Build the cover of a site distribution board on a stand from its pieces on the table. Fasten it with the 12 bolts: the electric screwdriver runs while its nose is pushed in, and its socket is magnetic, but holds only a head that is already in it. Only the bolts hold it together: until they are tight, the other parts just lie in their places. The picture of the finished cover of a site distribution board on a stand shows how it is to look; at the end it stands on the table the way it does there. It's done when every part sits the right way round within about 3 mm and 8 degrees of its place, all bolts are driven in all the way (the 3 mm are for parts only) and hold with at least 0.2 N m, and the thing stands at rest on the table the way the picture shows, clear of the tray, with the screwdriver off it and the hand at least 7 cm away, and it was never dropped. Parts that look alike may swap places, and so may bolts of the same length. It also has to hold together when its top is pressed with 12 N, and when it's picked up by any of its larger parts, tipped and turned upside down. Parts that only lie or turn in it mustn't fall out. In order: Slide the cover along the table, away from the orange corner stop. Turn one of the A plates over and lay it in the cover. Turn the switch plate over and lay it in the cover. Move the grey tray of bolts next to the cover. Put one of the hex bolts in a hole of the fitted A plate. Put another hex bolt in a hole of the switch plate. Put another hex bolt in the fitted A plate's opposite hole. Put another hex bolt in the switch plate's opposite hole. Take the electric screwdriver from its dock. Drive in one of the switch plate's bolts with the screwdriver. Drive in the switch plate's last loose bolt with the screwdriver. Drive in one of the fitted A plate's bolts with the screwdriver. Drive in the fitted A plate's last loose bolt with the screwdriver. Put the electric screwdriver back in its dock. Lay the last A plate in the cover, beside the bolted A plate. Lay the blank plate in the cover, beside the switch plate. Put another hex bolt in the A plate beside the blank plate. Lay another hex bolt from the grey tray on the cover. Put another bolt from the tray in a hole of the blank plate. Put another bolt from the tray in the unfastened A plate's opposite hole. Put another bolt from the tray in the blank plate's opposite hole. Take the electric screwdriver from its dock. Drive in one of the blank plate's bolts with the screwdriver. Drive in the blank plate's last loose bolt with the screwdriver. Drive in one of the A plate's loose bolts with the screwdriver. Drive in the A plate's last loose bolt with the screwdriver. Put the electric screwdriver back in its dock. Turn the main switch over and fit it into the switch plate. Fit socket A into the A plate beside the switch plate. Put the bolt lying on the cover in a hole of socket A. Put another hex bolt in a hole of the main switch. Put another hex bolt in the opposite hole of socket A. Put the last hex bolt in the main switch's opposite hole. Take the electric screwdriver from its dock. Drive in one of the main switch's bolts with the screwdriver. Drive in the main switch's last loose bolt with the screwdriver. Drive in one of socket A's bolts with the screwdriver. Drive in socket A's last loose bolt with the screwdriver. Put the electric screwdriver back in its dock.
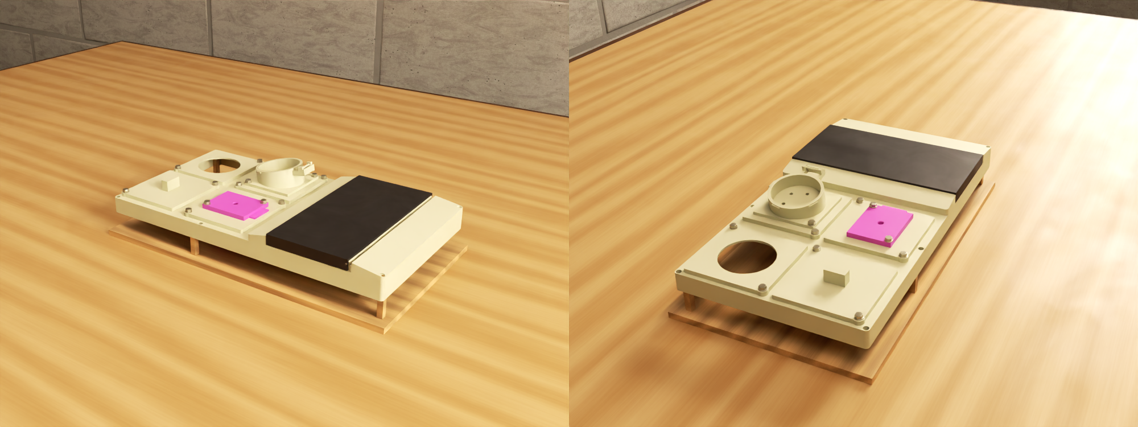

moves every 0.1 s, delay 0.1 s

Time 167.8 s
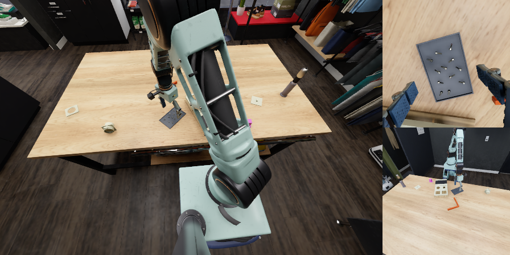C560 R472649365501600500424501565110e496516308

R500495501500495500490
R500495503500489500500
R501498505500482500473
R501501508500475500500
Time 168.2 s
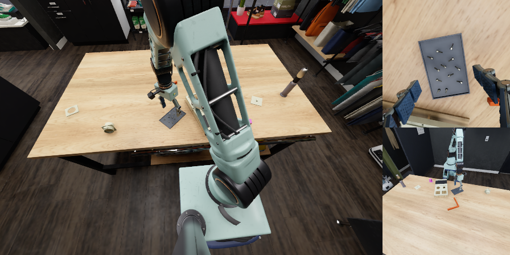C560 R472647366501600500417501555095e497515308

R501504509500472500475
R502505509500471500500
R502505509500470500473
R501505509500470500500
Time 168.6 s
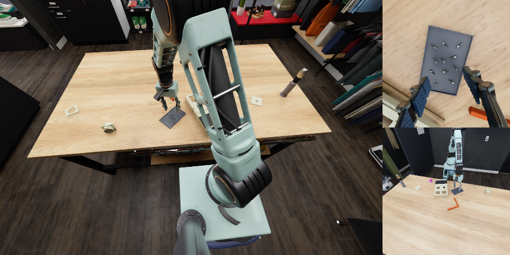C560 R472649369501600500402501521063e500517312

R501505509500469500481
R501505510500467500500
R502506510500468500494
R502507509500469500500
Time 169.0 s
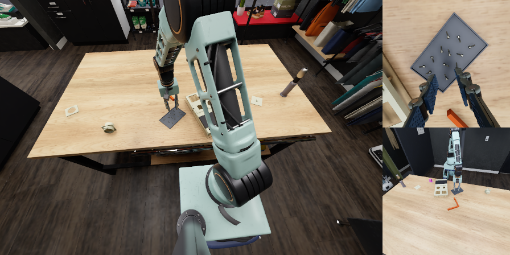C560 R472651373501600501404501473035e504519317

R501508507500473501500
R500512505500481500500
R500512504500489500500
R500509502
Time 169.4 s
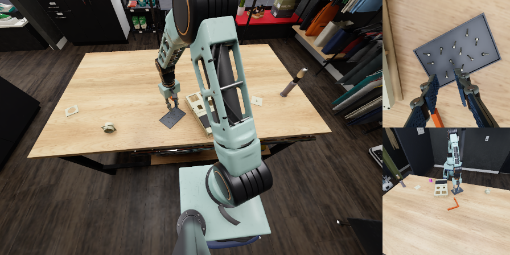C560 R473655376500600500421500439032e506523323

R501505500
hold
hold
hold
hold
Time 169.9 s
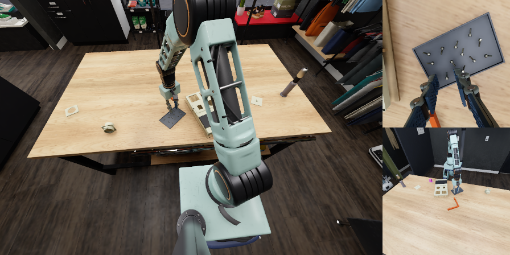C560 R473657376500600500423500436032e506524324

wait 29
R500500500500500500494
R500501500500503500500
R500502499500508500486
R500502499500511500500
R500502499500512500495
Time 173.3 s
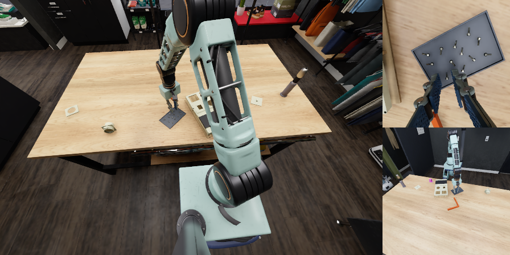C560 R473658376500600500420500440016e506524324

R500503499500512500500
R500503498500511500500
R500502499500507500500
R500503499
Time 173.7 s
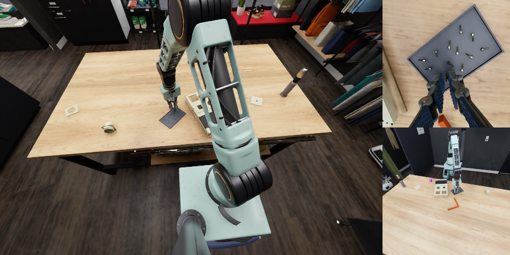C560 R473659375500600500411500455011e504524323

R500504500
R500504500
R500503500
R500503500
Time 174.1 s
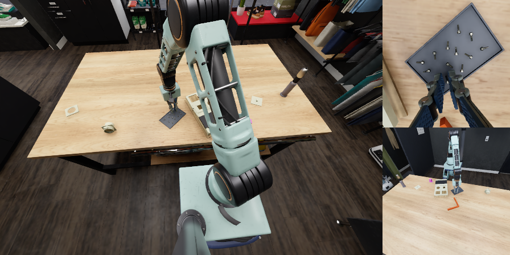C560 R473660375500600500410500457011e503525324

R500503500
R500503500
R500500500
hold
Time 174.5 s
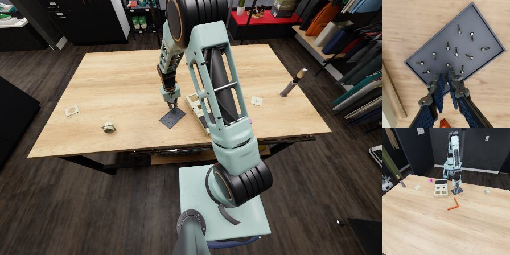C560 R473661375500600500410500457011e503526324

hold
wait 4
R500500500500500500496
hold
hold
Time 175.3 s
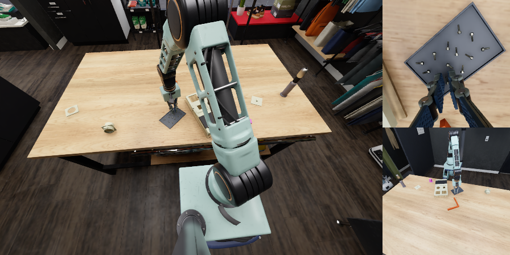C560 R473661375500600500410500457007e503526324

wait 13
R500499500
R500495500
R503488499500498500500
R507480497500495500500
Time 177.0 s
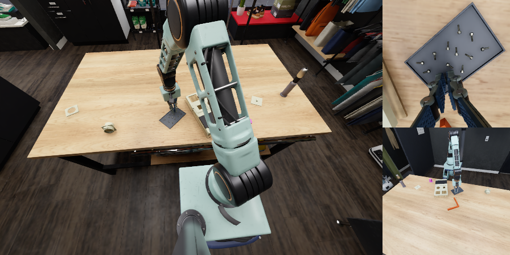C560 R473661375500600500410500457007e503525324

R512471495500492500500
R516465493500488500500
R522463491500483500500
R527468488500479500500
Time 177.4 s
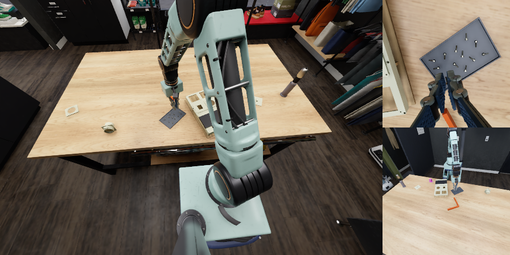C560 R478648373500600501416500446007e510517318

R532477486499476500500
R536487484499473499500
R540495483500471499500
R542499482500470500500
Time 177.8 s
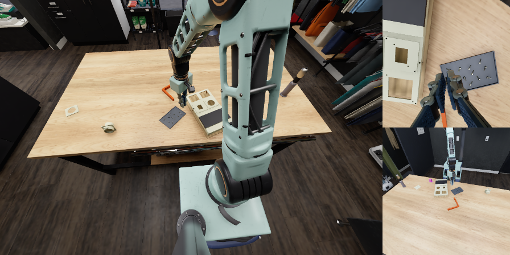C560 R489638368499600501435500424007e521508309

R541502483499471500500
R539507484499471499500
R536511485500472499500
R534515485500474500500
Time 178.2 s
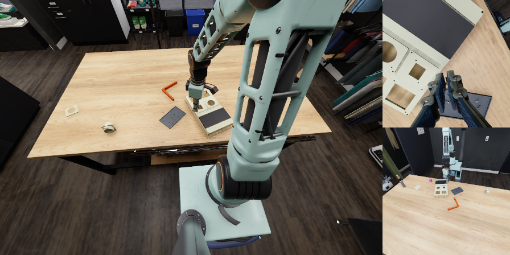C560 R509639359499600500481500402007e531504303

R530516487499478500500
R524513491499483499500
R515509495500489499500
R507506496500495500500
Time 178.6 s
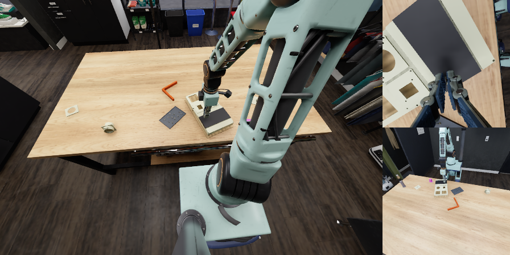C560 R522645354499600500514500401007e537505303

R502504499500498500500
hold
R500500500
hold
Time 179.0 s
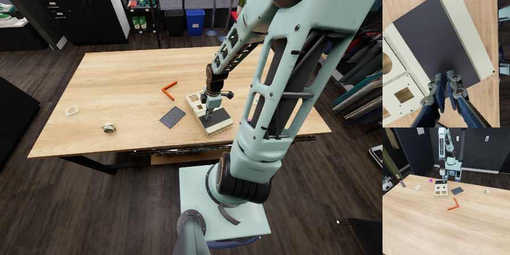C560 R524647353499600500519500402007e539505304

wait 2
R500501500
R500502500
R499503499
R499503499
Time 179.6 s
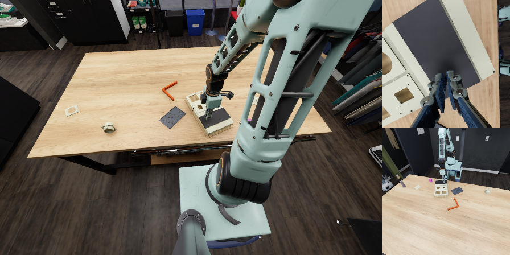C560 R524647353499600500519500402007e538505304

R500503500
R500503500
R500500500
hold
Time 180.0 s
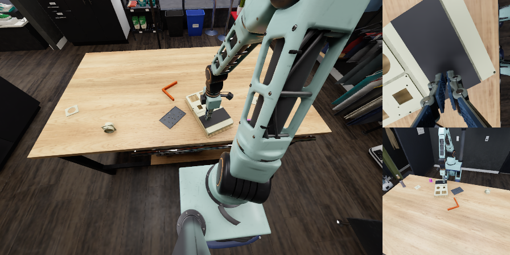C560 R524648353499600500519500402007e538506305

hold
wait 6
R500500500500500500505
hold
hold
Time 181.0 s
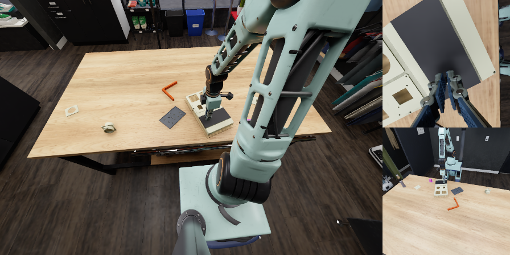C560 R524648353499600500519500402011e538506305

hold
R500499500500500499500
R500497500500500498500
R499495499501500493500
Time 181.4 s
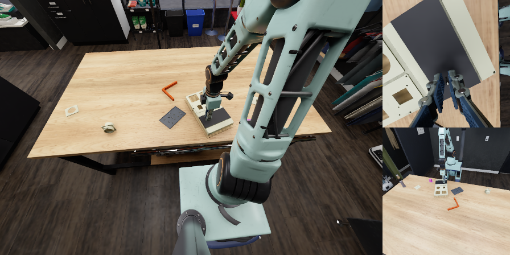C560 R524648353499600500519500402012e538505305

R498494498503500485500
R496495498505500477506e461501500
R495498500506500472500e460508511
R496500501506500468509
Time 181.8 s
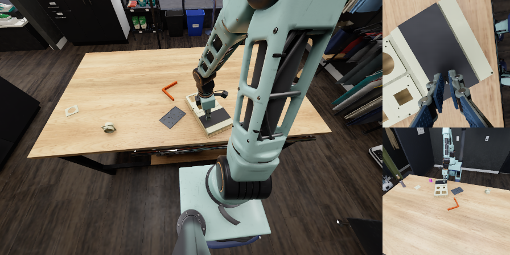C560 R524646352515599503519500402012e528505303

R495500501507500464500
R494499501508500463504
R494499500509500462500
R494500499508500463500
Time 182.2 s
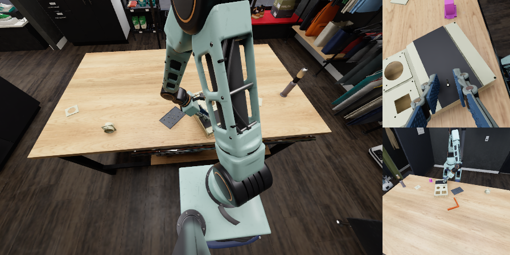C560 R522646352565575512519500402032e504516313

R494500499507499464500
R495500499507499468500
R496500498505499477500
R498500499503500486500
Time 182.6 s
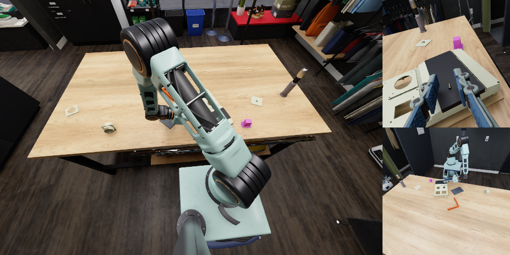C560 R520646352593532519519501402031e477541319

R500499499501500494500
hold
hold
hold
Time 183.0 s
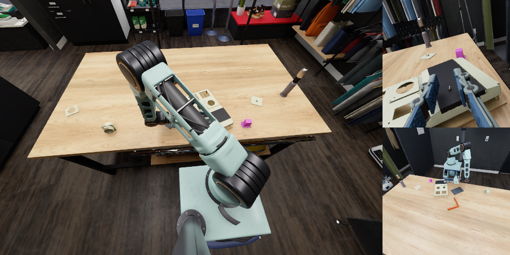C560 R519645352596519519520501402031e472548320

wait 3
R500500500500500500491
R500502500
R499503500500500500480
R499504500
